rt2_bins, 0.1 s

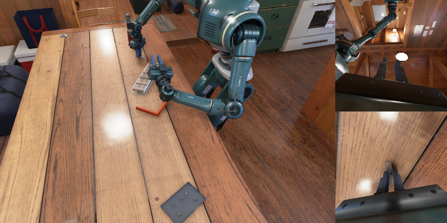R 417 -421 17, 0 1 -100, -81 -59 0, 13. L 395 54 264, 2 -95 33, 97 10 24, 22. Base. Camera 584 992 822, -18 -70 -69, -97 26 0

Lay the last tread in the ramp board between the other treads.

0 128 129 139 128 128 129 233 129 141 124 140 127 128 209 128 128 128
